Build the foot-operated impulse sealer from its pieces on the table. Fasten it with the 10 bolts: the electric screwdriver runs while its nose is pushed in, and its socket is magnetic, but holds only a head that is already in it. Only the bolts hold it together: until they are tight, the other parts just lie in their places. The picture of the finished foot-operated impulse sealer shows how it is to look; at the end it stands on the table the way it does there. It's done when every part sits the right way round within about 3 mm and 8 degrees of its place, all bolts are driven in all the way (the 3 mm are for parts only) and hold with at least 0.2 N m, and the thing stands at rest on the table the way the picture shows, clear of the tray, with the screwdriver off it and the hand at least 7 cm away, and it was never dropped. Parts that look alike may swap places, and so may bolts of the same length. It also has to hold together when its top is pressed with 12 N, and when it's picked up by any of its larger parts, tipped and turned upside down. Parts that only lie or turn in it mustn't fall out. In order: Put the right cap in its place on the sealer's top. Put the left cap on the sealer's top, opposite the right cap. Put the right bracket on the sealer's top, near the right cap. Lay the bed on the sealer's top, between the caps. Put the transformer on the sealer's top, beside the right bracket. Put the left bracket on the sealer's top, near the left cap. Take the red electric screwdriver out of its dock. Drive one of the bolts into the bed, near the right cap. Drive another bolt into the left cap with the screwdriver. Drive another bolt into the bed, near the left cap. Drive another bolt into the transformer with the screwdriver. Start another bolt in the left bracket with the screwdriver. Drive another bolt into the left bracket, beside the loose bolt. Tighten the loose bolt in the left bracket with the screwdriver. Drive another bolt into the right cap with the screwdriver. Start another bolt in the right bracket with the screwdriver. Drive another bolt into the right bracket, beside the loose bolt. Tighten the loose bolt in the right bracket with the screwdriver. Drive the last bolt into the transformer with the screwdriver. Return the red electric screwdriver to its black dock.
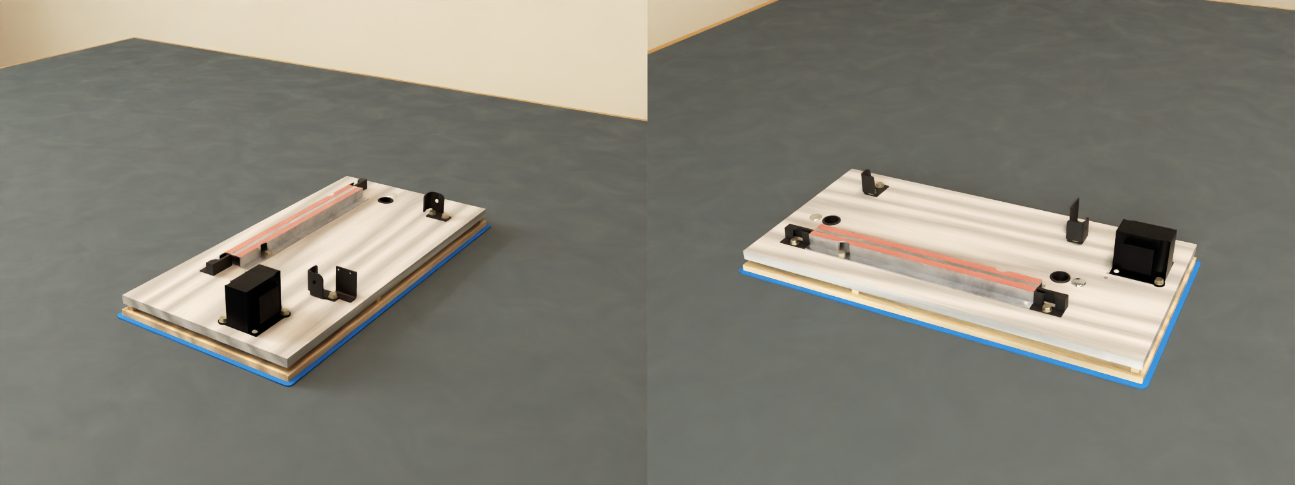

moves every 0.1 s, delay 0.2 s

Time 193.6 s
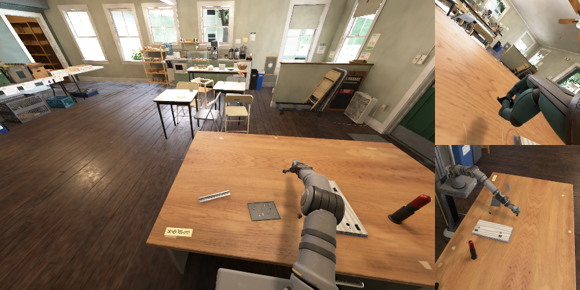C537 R622664408511595529536469588000t515534590i516544592m506537557e575594309

R551513450483493492500
R545512453484494494500
R538511458486496495500
R530510465488497496500
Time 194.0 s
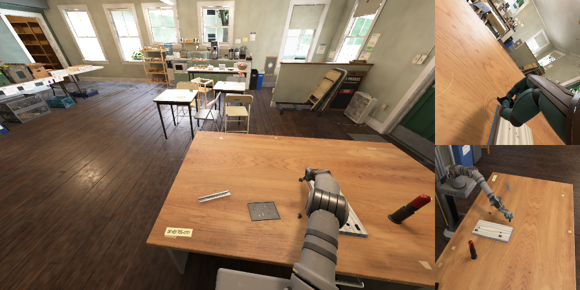C537 R638668393518597514526482595000t515534590i516544592m506537557e578595307

R523511472491497497500
R516512480494498498500
R510512487496499499500
R505510493
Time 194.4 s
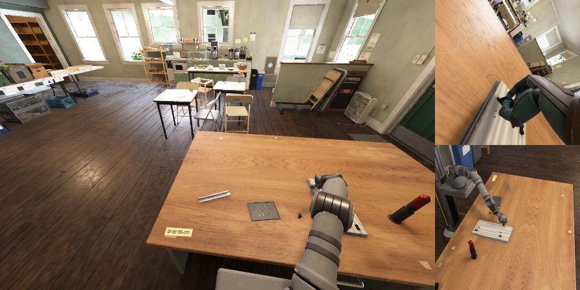C537 R646672383521598504523491597000t515534590i516544592m506537557e581596306

R502507497
hold
hold
hold
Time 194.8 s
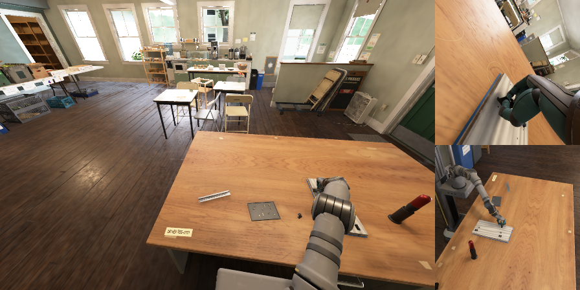C537 R647674382521598502523493597000t515534590i516544592m506537557e582598306

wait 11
R500501500502499499500
R500503500506498497500e506494493
R500503500507498497500
hold
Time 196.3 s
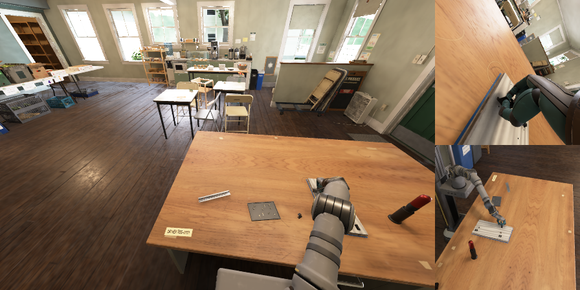C537 R647675382522598503522492597000t515534590i516544592m506537557e582597305

hold
hold
hold
R500500499
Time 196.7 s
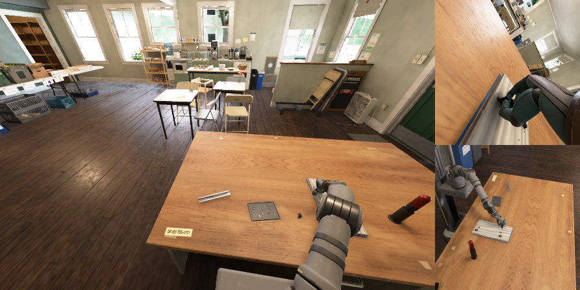C537 R647675382524597509521486597000t515534590i516544592m506537557e584596304

hold
hold
hold
hold
hold
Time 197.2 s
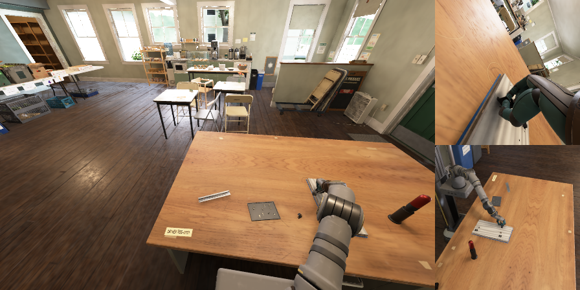C537 R647676382524597509521486597000t515534590i516544592m506537557e584596304

hold
hold
hold
hold
R500500500
R500501501
R500502501
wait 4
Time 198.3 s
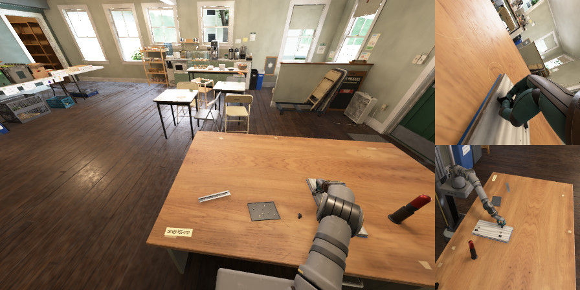C537 R647676382524597509521486597000t515534590i516544592m506537557e584597304

hold
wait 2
Rt500501500i500499500
Rt500499500i500501500
hold
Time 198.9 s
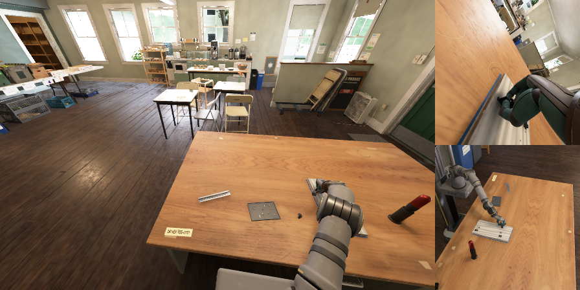C537 R647676382524597509521486597000t515534590i516544592m506537557e584597304

Rt500498500i500502500
Rt500497500i500503500
Rt500496500i499504500
Ri499505500m500500502
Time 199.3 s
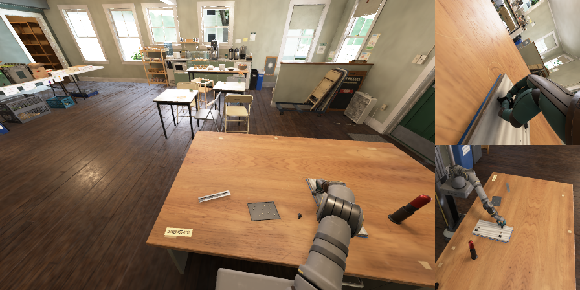C537 R647676382524597509521486597000t515532590i516546592m506537557e584597304

Rm500499504
Rm500500502
Rt500499501m500500502
R499496499m500500502
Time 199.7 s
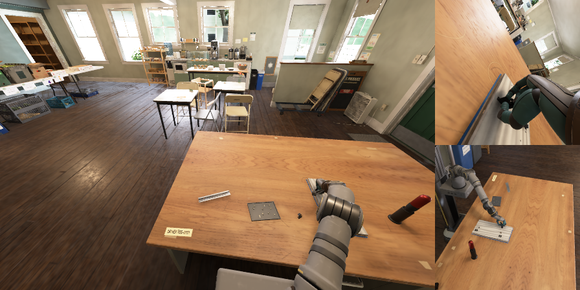C537 R647676382524597509521486597003t515529590i515551592m506537559e584597304

R498492499
R497486499
R497481499m499500501
R497474499
R497470499
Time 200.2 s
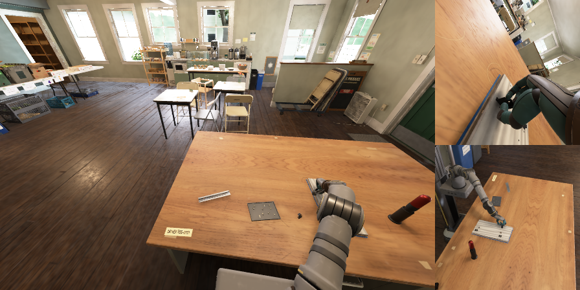C537 R646674382524597509521486597003t514528591i515551592m506536561e583594303

R498473499m500500501
hold
R499491499
hold
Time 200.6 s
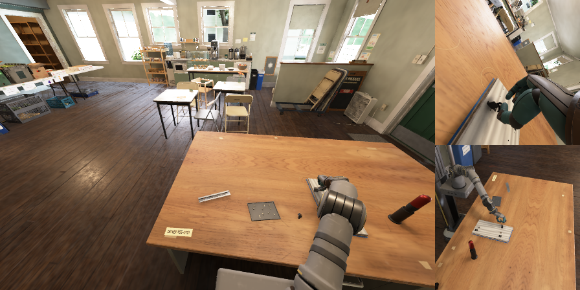C537 R646666382524597509521486597003t514528591i515551592m505536562e581589303

hold
hold
hold
hold
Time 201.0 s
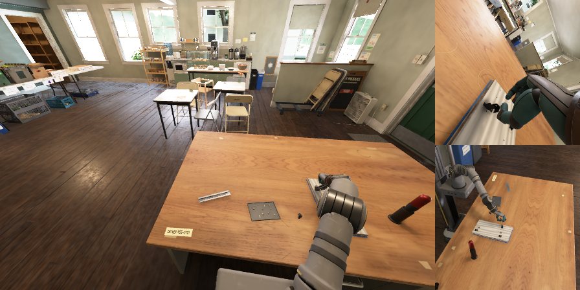C537 R645664382524597509521486597003t514528591i515551592m505536562e580589303

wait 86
Rt500498503i499503504
Rt500489510i498514511
Rt501478514i497528513
Rt500470510i498532507
Rt499474503i500521501
Rt498484499i501510498
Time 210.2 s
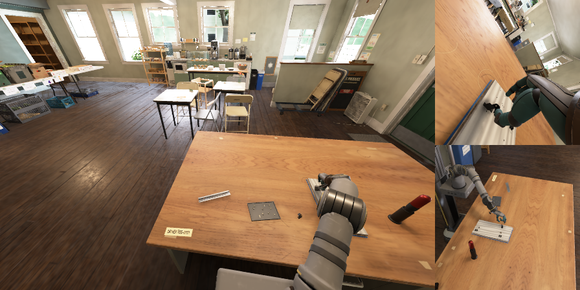C537 R645664382524597509521486597045t515502605i512583605m505536563e580589303

Rt498491498
hold
hold
hold
hold
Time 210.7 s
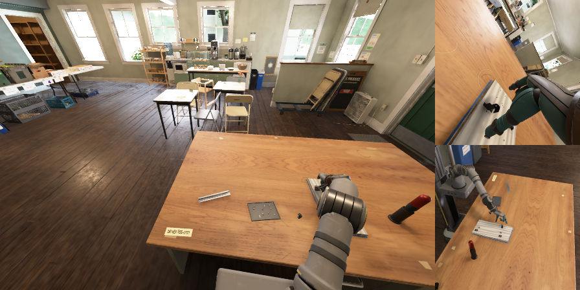C537 R645664382524597509521486597061t513490603i513589604m505536563e580589303

hold
R497499500t500510501i500495501
R490498499500499500500t500516501i500489501
R479496499500498501500t500515501i500489501
R467495498499497501500t500512500i500488500
R454494497499496502500t500513500i500488500
R441494497498494502500t500513500i500488500
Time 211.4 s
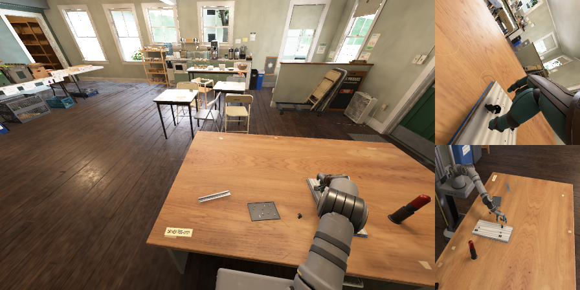C537 R642664381524597509520486597040t513505605i513577605m505536563e579585302

R432494496498493503500t500511500i500488500
R426495496497492503500t500500499i500497500
R424496496497492504500t501511498i502487498m500500498
R424498496497492504500t502523493i503476493m500500497e476476488
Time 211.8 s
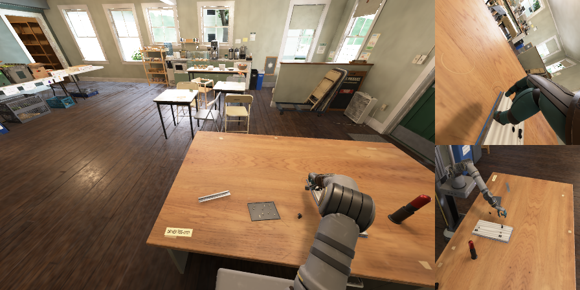C537 R623662381521597509514488598019t513518604i513562605m505536563e574576298

R424499496498492504500t503531488i504469487
R423499495498492504500t502525489i503477489m500500497
R423500495498493503500t499486505i498515505m500500502
R423500494497493503500m500500503
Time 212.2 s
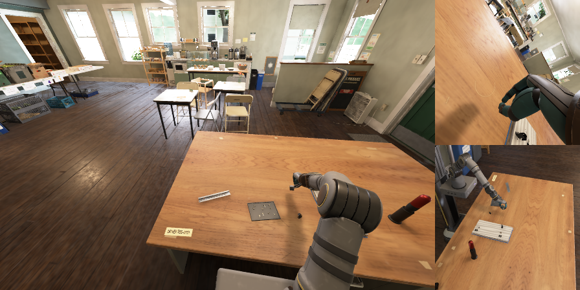C537 R603661380517598509507490599000t514536600i516543600m505536560e568569294

R424502494497493503500t500486504
R424503494497492504500
R424503495497492504500i499501500
R424504495497492504500
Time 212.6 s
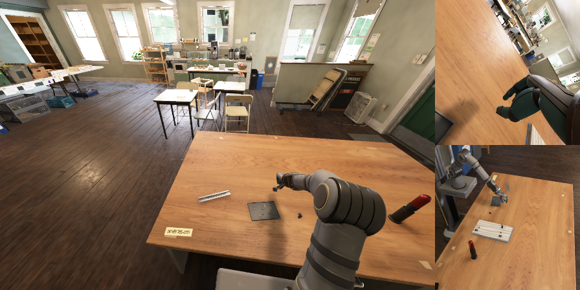C537 R580661378514599507500492600011t513523604i514557605m505536562e562564292

R424504496498492504500
R424506496498492503500e480498504
R425507496498493503500e483500505
R425507495498492503500
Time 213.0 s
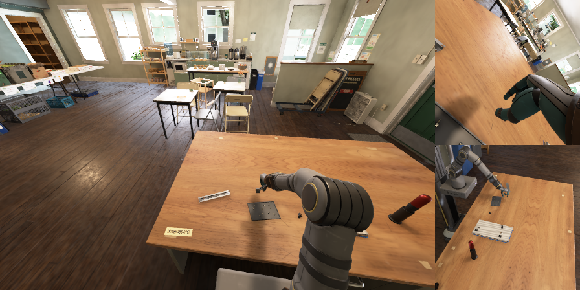C537 R557662377509599506492495600013t513521604i513557605m505536562e555562292

R425508495497492504500
R425509495497492504500
R425510496497493504500e483509513
R425511496498493503500
